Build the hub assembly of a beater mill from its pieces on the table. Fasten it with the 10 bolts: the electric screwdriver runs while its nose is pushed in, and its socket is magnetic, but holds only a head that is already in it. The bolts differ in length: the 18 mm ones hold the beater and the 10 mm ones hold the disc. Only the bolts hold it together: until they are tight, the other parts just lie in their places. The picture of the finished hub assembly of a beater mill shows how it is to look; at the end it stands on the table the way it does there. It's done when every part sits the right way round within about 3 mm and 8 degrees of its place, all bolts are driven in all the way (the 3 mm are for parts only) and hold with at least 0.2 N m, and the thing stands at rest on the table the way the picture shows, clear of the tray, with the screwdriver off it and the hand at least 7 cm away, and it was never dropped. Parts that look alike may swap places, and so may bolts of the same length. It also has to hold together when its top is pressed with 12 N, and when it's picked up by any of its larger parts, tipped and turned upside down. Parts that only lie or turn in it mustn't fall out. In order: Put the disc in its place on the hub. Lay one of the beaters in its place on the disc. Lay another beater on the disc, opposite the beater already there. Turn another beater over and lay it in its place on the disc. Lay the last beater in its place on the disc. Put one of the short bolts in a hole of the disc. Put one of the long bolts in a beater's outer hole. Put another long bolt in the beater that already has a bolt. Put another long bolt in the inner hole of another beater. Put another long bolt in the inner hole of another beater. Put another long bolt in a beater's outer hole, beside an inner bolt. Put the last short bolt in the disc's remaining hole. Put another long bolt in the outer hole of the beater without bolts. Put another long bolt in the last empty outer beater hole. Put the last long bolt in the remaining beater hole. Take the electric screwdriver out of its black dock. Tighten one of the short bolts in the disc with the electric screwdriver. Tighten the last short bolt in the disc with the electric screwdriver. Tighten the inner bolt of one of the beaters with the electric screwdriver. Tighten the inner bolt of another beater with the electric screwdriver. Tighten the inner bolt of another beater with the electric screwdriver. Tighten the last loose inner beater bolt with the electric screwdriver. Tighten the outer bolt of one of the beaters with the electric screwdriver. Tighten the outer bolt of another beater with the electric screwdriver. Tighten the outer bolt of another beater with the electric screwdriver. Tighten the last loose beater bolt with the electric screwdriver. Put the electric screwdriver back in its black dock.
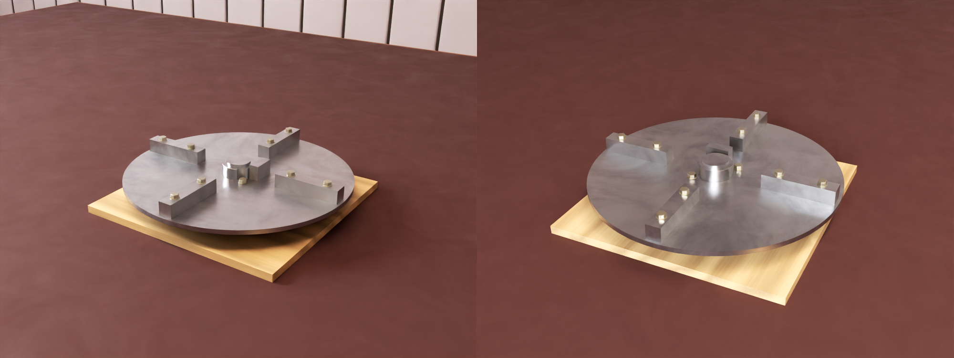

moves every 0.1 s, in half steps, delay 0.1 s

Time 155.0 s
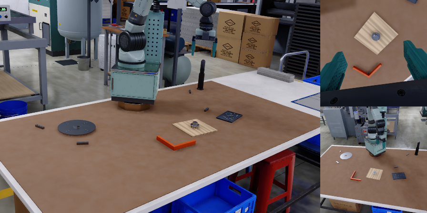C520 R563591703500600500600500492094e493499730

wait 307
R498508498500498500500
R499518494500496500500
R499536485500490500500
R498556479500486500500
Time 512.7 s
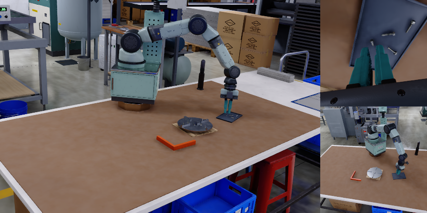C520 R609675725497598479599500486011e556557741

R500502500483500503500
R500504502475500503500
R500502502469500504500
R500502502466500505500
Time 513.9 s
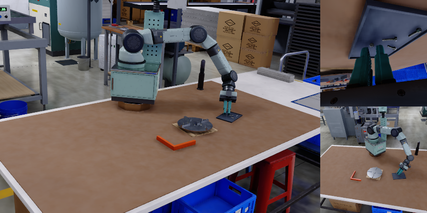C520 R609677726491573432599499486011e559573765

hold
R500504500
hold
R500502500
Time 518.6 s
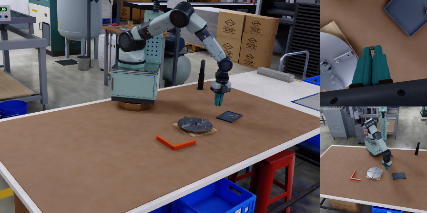C520 R589656700497599511595499532006e530542696

R471514470532482513500
R471522472532482515500
R471532472529482516500
R471542472527484516500
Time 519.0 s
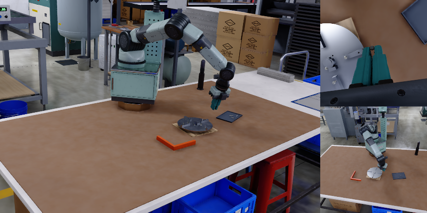C520 R583659694485593533590499544006e526556683

R474544476524486513500
R481540482518488510500
R488532489513492509500
R495522497505496505500
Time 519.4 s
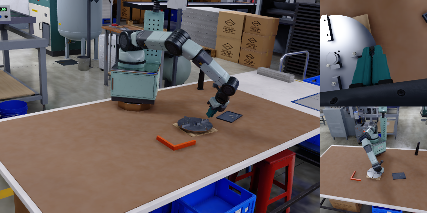C520 R577667688472584547585499553006e528573679

R498512500
hold
hold
R500500498
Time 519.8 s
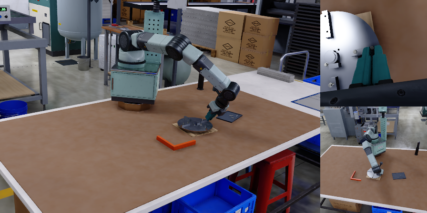C520 R577670688469582548584500555006e529578680

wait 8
R500502500
R500504502
R498506502
hold
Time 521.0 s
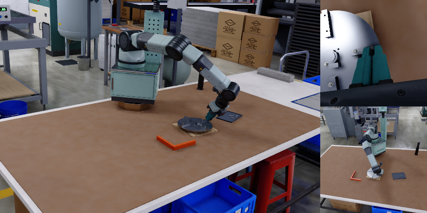C520 R577671688469582548584499555006e529578680

R500504500
R500504500
hold
R500502500
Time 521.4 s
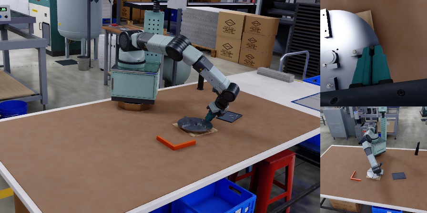C520 R576672688469582548584500555006e529579680

hold
R500502500
hold
R500502500
hold
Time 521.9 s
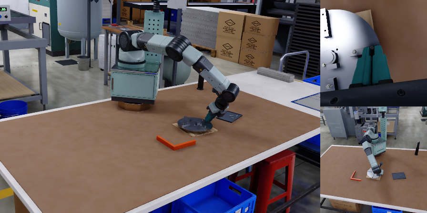C520 R576672688469582548584499555006e530579680

R500502500
hold
hold
R500502500
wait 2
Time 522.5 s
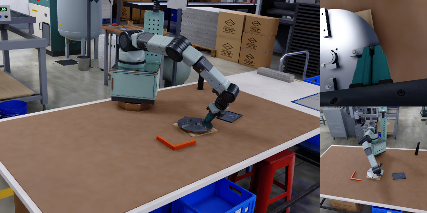C520 R576673688469582548584499555006e530579680

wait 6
R500500500500500500514
R500500500500500500506
hold
hold
hold
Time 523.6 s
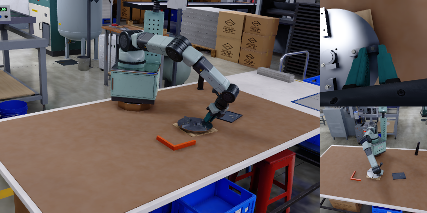C520 R576673688469582548584500555018e530579680

hold
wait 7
Re495504495
R498496502
R497492504
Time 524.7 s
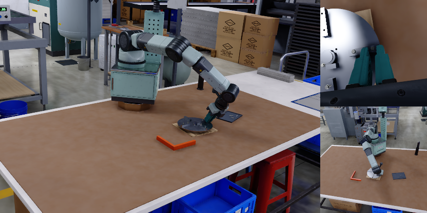C520 R576673688469582548584499555012e529580680

R497486505
R494486509
R494488511498498500500
R493494513
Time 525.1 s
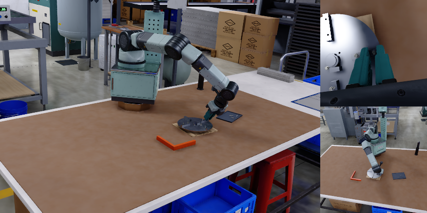C520 R575670690469582548584500555012e528577679

R494498511496500497500
R492502509
R495502505498500500500
R497502504
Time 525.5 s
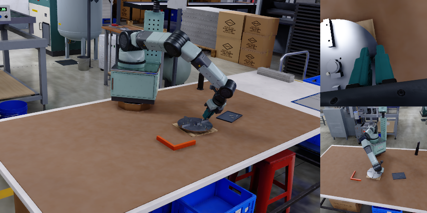C520 R574670692470583546583500555012e527573678

R500502502
R500504500
hold
hold
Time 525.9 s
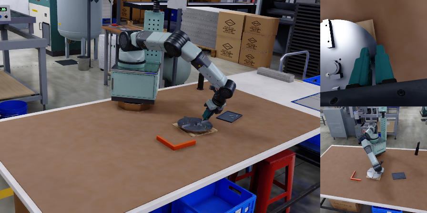C520 R574671692470584546583500555012e527573679

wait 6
R500500500500500500488
hold
hold
hold
hold
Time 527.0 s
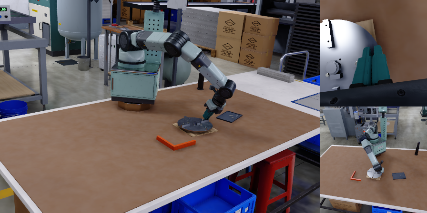C520 R574670692470584546583500555005e527573679

hold
hold
hold
hold
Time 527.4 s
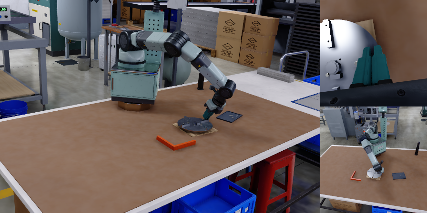C520 R574670692470584546583500555005e527573679

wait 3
R500500500
R500498500
R500494500
R500492500
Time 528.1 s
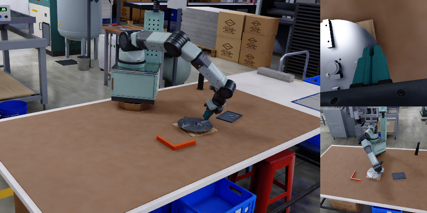C520 R574670692470584546583500555005e527573679

R500488500
R498484500500502500500
R494480499500506500500
R487480495500512500500
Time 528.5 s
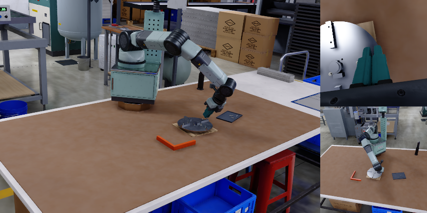C520 R574668692470584546584500555005e526571678

R480484490500520500500
R470488486500528500500
R464494485500534500500
R462498484500538500500
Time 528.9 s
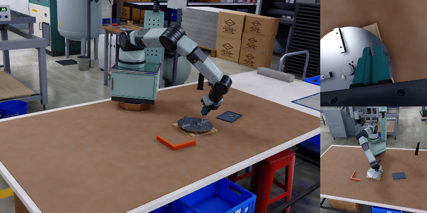C520 R570664690477584549590500543005e520565675

R464504485500536500500
R468508485500532500500
R475514491500524500500
R485518495500514500500
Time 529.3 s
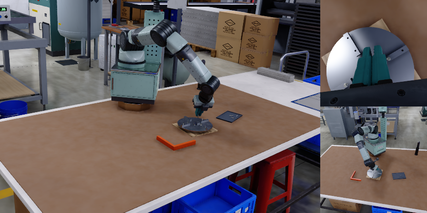C520 R562665687491584554599500517005e509560670

R493520496500508500500
R496516497
hold
R500502500
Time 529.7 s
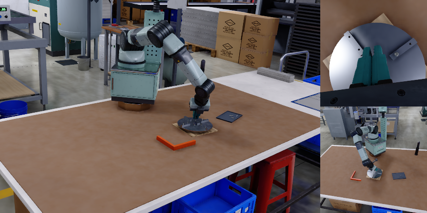C520 R560669686494584554599500510005e507562669

hold
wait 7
R500502500
R500504500
R500504500e495510495
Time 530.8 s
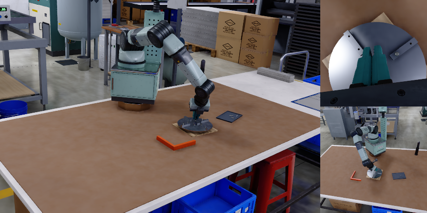C520 R560669686494584554599500510005e507562669

R502504500
R500504498
R500504500
R500504500
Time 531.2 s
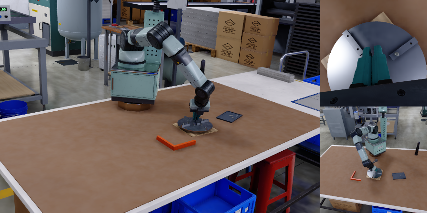C520 R560670686494584554599500510005e506563668

hold
hold
R500502500
hold
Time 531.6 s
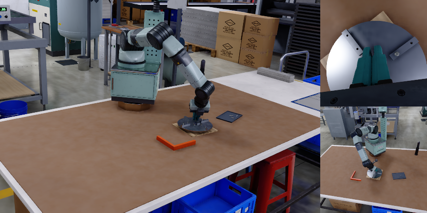C520 R560670686494584554599500510005e507564668

R500502500
hold
R500502500
hold
R500502500
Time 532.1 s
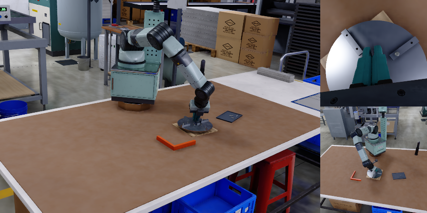C520 R560671686494584554599500510005e507564668

R500504500
R500504500
R500504500
hold
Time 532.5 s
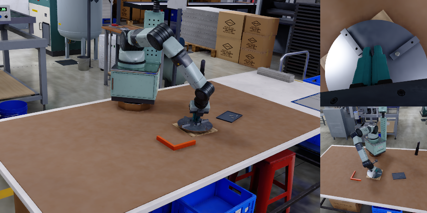C520 R560672686494584554599500510005e507565668

hold
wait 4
R500500500500500500514
R500500500500500500504
hold
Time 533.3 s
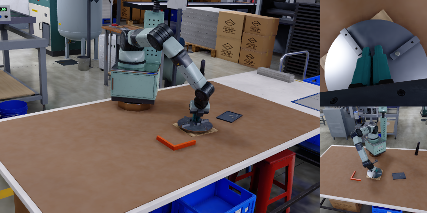C520 R560672686494584554599500510014e507565668

hold
hold
hold
hold
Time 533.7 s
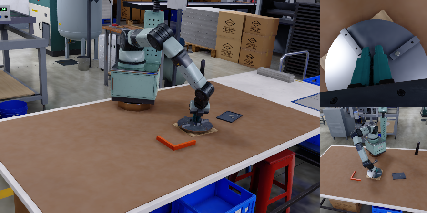C520 R560672686494584554599500510008e507565668

hold
hold
hold
hold
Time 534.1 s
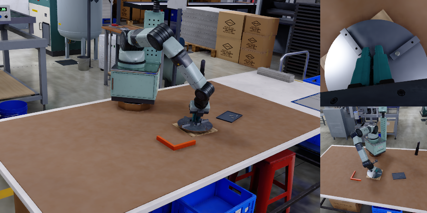C520 R560672686494584554599500510008e507565668

hold
hold
hold
hold
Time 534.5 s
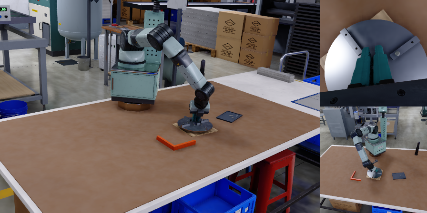C520 R560672686494584554599500510008e507565668

hold
hold
hold
hold
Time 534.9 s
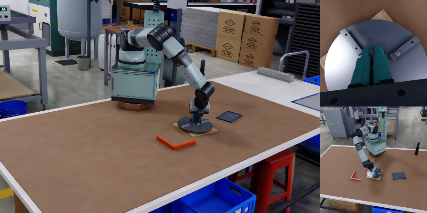C520 R560672686494584554599500510008e507565668

hold
hold
hold
hold
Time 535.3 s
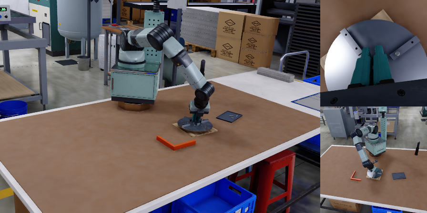C520 R560672686494584554599500510008e507565668

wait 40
R500498500
R500494500
R502488500
R506478501498502500500
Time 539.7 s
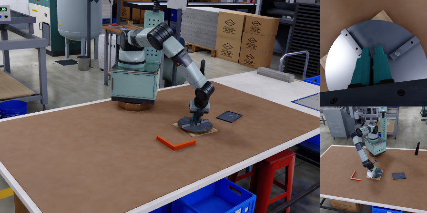C520 R560671686494584554599500510008e507564668

R511468504496504499500
R525458509492506500500
R538456516486510499500
R554462523478516500500
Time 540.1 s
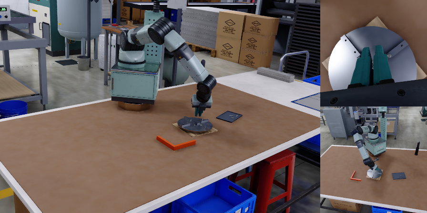C520 R564664687496586550600500507008e507558670

R564472527474518499500
R569484532471520500500
R571492535471520502504
R572496539471520502500
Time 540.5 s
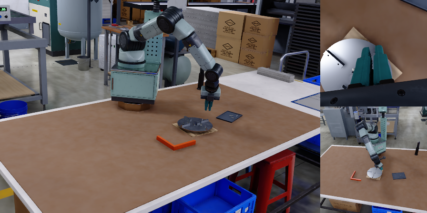C520 R577659694502595532600500493008e517546681

R570496539471522504500
R570496545471522504500
R572496547470520506500
R569496544472520509500
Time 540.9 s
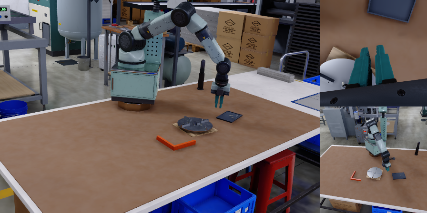C520 R592658703502599511597500477012e533541700

R568498548472520509500
R565502552472520509500e560530598
R563508553474520509500
R563520553473520511500
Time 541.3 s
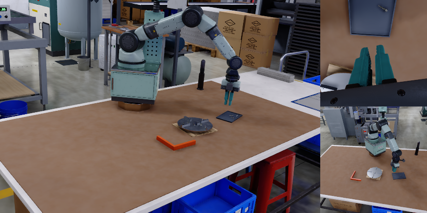C520 R607658713496599490593500462012e547544722

R557532550475518511500
R553546550477516512500
R548556544482514511500
R538554536486510507500
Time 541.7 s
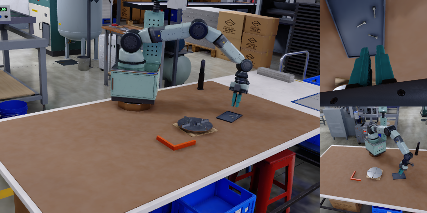C520 R619666724485595474587501450012e558563740

R526544524489508506500
R516530513
R507518506
R504508501498500500500
